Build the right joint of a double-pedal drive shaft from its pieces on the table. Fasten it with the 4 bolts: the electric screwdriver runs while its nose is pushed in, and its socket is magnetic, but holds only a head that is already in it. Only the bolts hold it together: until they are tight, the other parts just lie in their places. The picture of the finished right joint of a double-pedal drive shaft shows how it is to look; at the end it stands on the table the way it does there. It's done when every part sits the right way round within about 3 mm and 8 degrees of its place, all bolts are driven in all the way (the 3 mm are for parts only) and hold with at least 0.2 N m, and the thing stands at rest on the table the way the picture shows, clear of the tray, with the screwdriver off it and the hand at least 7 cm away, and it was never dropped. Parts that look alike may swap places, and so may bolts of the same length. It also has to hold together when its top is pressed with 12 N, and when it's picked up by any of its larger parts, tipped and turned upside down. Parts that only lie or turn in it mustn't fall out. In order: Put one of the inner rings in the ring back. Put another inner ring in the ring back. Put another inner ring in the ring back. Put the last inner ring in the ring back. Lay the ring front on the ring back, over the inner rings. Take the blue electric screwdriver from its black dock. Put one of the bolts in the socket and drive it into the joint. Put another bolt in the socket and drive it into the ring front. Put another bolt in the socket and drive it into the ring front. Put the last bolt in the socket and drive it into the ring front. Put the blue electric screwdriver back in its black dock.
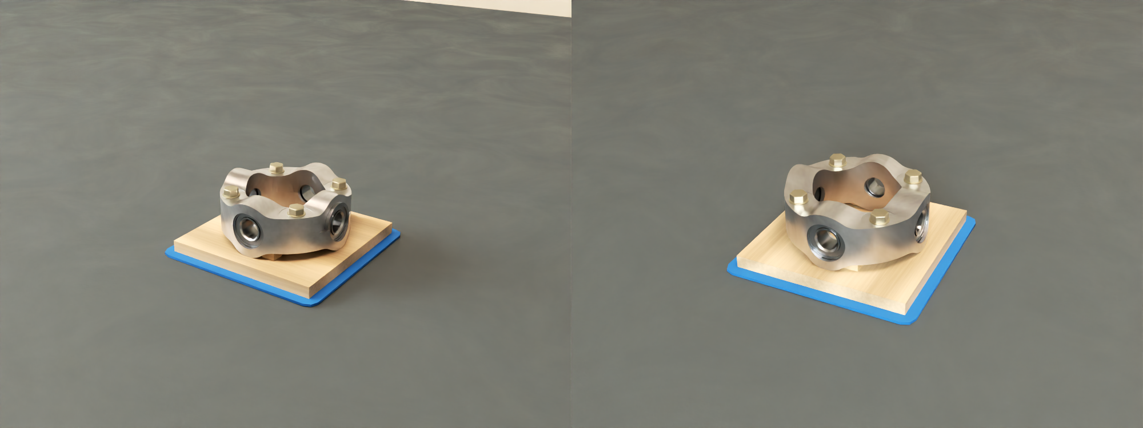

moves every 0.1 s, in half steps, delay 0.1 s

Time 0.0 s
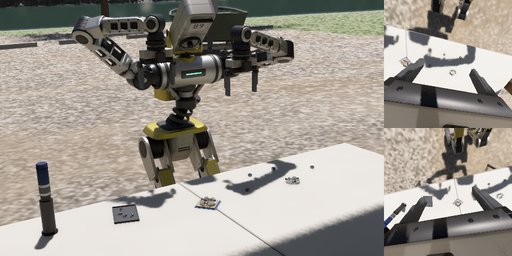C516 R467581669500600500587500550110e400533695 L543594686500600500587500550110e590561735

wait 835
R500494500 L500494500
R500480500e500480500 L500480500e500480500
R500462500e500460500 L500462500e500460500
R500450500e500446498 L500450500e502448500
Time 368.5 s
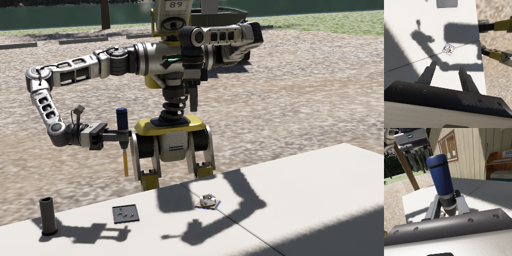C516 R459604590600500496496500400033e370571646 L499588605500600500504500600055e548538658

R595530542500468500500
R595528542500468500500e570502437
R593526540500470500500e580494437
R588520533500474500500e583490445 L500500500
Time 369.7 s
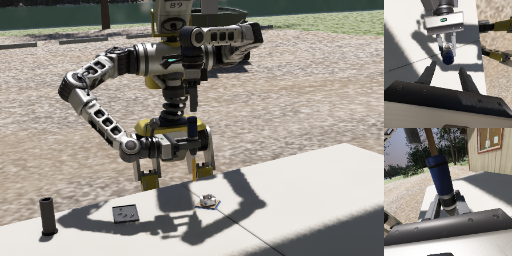C516 R504615607595500531531500405033e404573623 L500588605500600500504500600055e548538658

R504498502
hold
hold
hold
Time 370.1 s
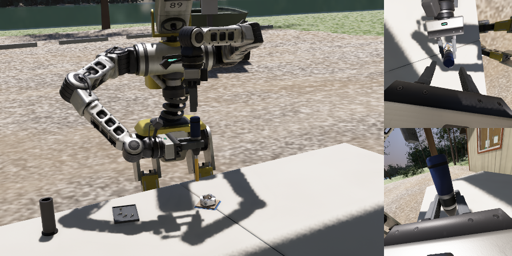C516 R505615607595500531531500405033e404573623 L500588605500600500504500600055e548538658

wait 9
L500504502
L500510504
R500500500 L502520504
L502528504
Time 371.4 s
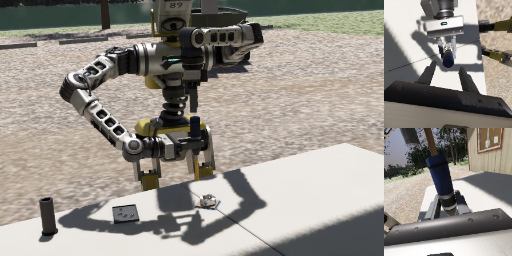C516 R505615607595500531531500405033e404573623 L500589606500600500504500600055e549539658

L502538504
L502548504e510514497
L502556502
L500556500
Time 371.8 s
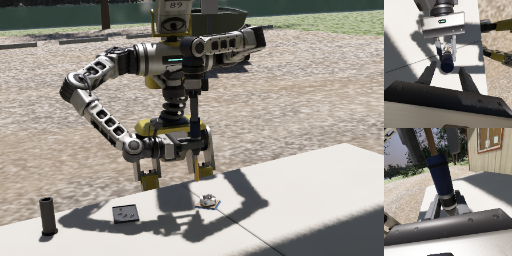C516 R505615607595500531531500405033e404572623 L500598606500600500504500600055e550543658

L500552500
L498542500
L500534500
L500524500
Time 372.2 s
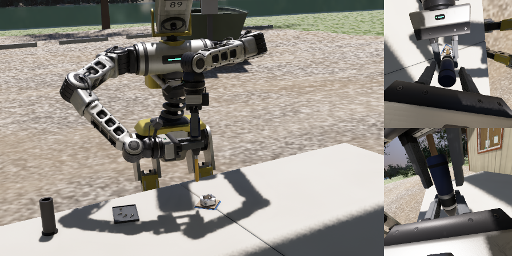C516 R505615607595500531531500405033e404573623 L500610606500600500504500600055e551547657

L500514500
L500506500
L500502500
L500500500500500500460
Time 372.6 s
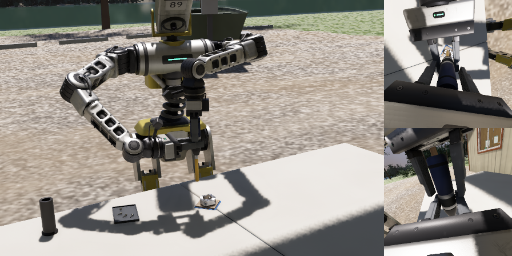C516 R505615607595500531531500405033e404573623 L500612606500600500504500600055e551549656

L500500500500500500460
L500500500500500500465
hold
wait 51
R500500498500500500521
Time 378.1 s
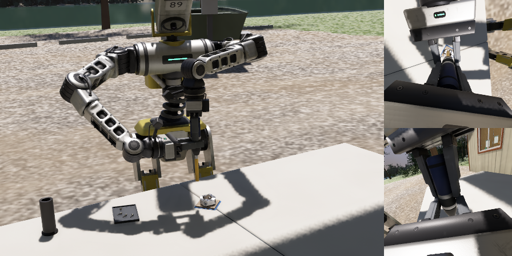C516 R505615607595500531531500405033e404573623 L500612606500600500504500600033e551549656

hold
hold
L500496500
R496500502
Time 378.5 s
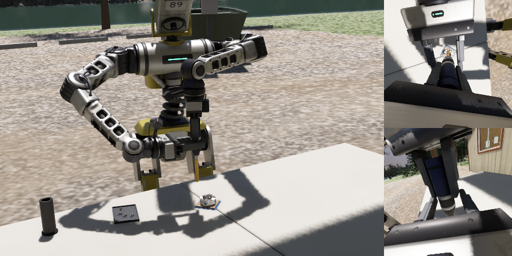C516 R505615607595500531531500405054e405573623 L500612606500600500504500600033e551549656

R492500499
R482500495
R469502490
R455502487
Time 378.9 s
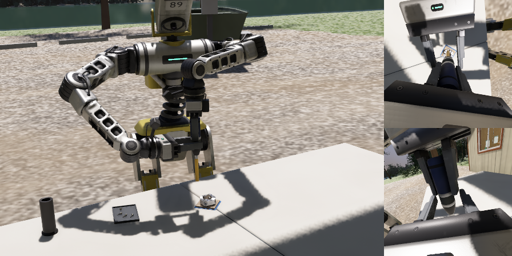C516 R500615606595500531531500405054e402572624 L500612606500600500504500600033e551549656

R445498483
R443496484
R449496483
R461498484
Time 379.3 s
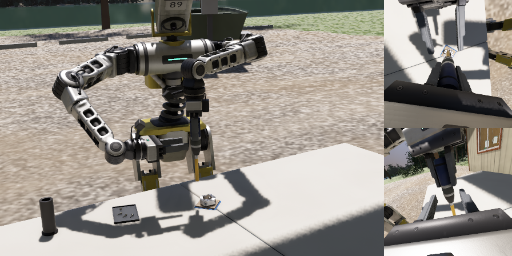C516 R489615602595500531531500405054e397571626 L500612606500600500504500600033e551549656

R473500488
R486500495
R494500498
hold
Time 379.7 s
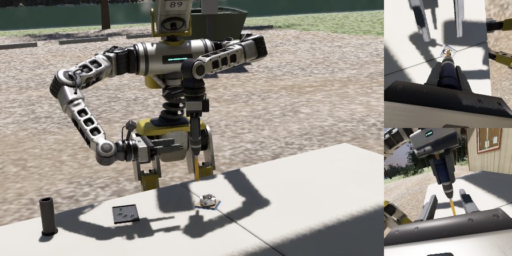C516 R485615601595500531531500405054e395570627 L500612606500600500504500600033e551549656

hold
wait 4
R502500496498504500500
R505502490492508501500
R511502481486512499500
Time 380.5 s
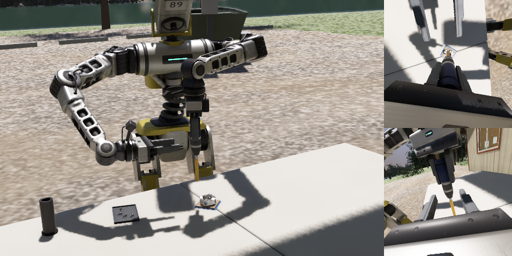C516 R486615600596501529529498404054e395570627 L500612606500600500504500600033e551549656

R514504473480516497500
R516504465476520498500
R515506457470526500500
R517508451464530504500e494500502
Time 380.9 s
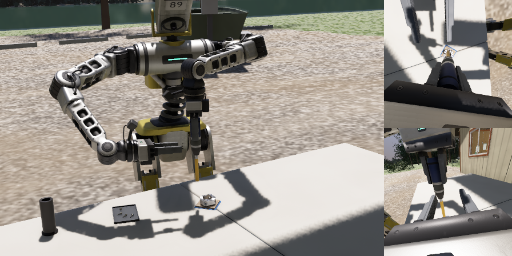C516 R489616593599503517517483403054e394572627 L500612606500600500504500600033e551549656

R515510445462532508500
R510512439459534513500
R502516436457534517500e490506505
R496520434455534523500
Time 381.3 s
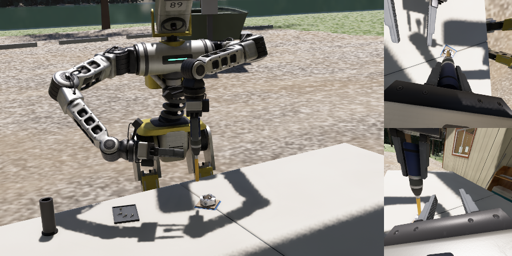C516 R491619579598512487494451413054e393573628 L500612606500600500504500600033e551549656

R488524437456534531500e490504507
R480528441458530539500
R471534450461526547500
R463540458465522552500
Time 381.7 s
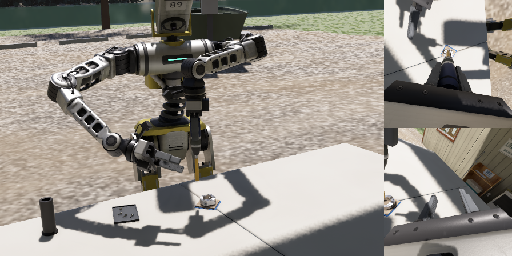C516 R488624568589527462493428431054e391574630 L500612606500600500504500600033e551549656

R456542469471514556500
R453542481476508562500e492498504
R447542491482502563500e488506507
R442548508492494565500e488508507
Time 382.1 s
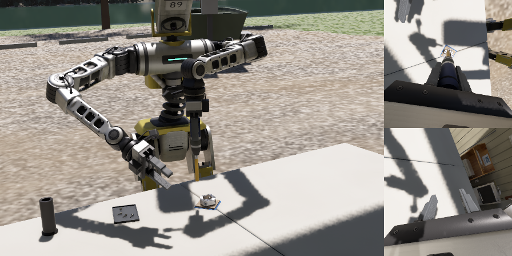C516 R479632562567552447521418447054e389575631 L500612606500600500504500600033e551549656

R439546516500490562500e492506506
R440544526508488560500e496504504
R436546532515488555500e498504502
R434544536523488549500e500506500
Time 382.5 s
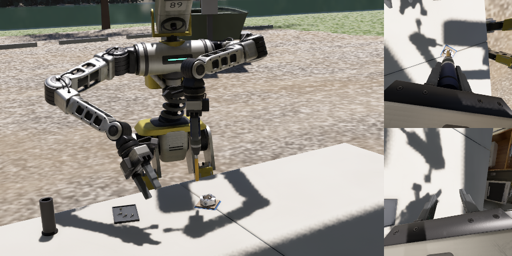C516 R466642566542577452559437449054e387576632 L500612606500600500504500600033e551549656

R437540542529492542500
R441536546530496536500e506504498
R447530545532498530500
R453526545534500526500
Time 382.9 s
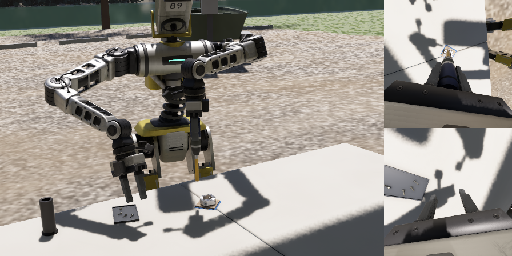C516 R451651577516596476577472442054e388577632 L500612606500600500504500600033e551549656

R458518541529502522500e510506495
R468512536525502516500
R474508530521502513500
R481504523517502511500
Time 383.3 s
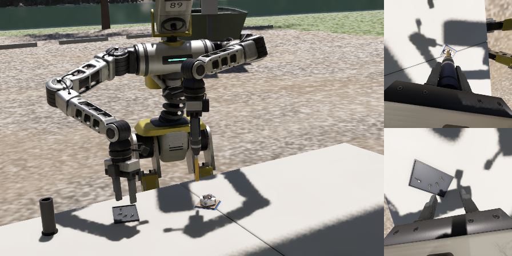C516 R444654584504600493578492438054e389577631 L500612606500600500504500600033e551549656

R489502515510502507500
R494500506
R498500502502500500500
hold
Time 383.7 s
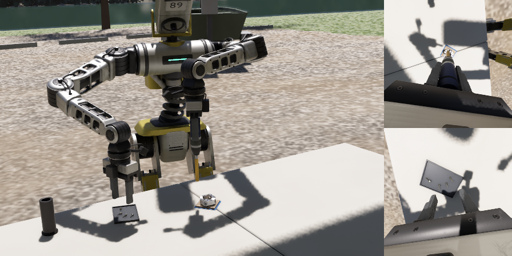C516 R442655587500600500578500437054e390577631 L500612606500600500504500600033e551549656

hold
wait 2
R500500500500500500496
R500504500
R500510500500500500483
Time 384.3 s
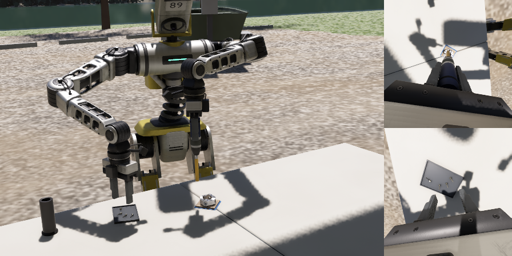C516 R442655587500600500578500437050e390578631 L500612606500600500504500600033e551549656

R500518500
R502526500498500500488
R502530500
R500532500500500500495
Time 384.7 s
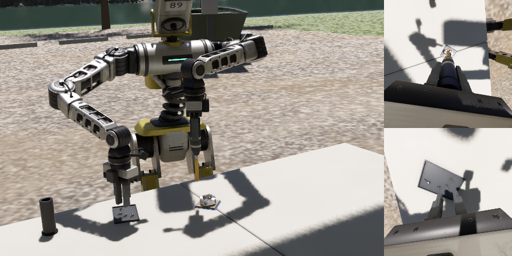C516 R442661587500600499578500437020e391580631 L500612606500600500504500600033e551549656

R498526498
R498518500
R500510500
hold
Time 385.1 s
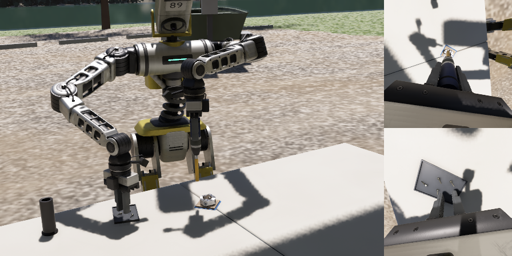C516 R442665586500600500578500437020e392582631 L500612606500600500504500600033e551549656

hold
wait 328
R500500506
R503500514500498500500
R505500522500494500500
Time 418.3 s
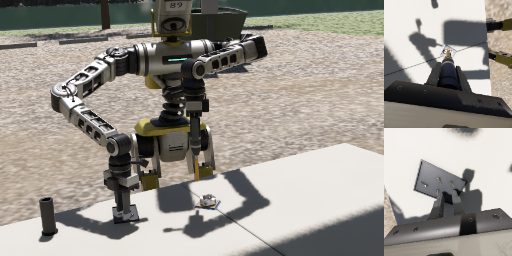C516 R442665588500600499578500437020e392582631 L500612606500600500504500600033e551549656

R508500526500494500500
R506500526500496500500
R503500522500496500500
R503500516500496500500
